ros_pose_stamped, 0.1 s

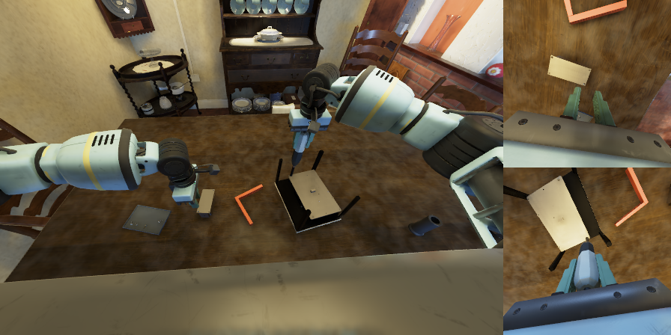R 563 -201 243, 1 1 -100, 0 100 1, 33. L 429 163 134, 0 0 -100, -100 0 0, 24. Base. Camera 142 -5 632, 64 -4 -77, -6 -100 0
right_pose: {position: {x: 0.5634, y: -0.2013, z: 0.2432}, orientation: {x: 0.002, y: 1.000, z: 0.004, w: 0.007}}
right_gripper: {position: 0.0325}
left_pose: {position: {x: 0.4295, y: 0.1630, z: 0.1341}, orientation: {x: 0.707, y: -0.707, z: 0.000, w: 0.001}}
left_gripper: {position: 0.0242}
base: {forward: 0.0000, left: 0.0000, turn_left: 0.000}

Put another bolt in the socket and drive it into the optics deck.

right_pose: {position: {x: 0.5655, y: -0.2014, z: 0.2432}, orientation: {x: 0.003, y: 1.000, z: 0.002, w: 0.006}}
right_gripper: {position: 0.0223}
left_pose: {position: {x: 0.4293, y: 0.1630, z: 0.1342}, orientation: {x: 0.707, y: -0.707, z: 0.000, w: 0.001}}
base: {forward: 0.0000, left: -0.0002, turn_left: 0.000}
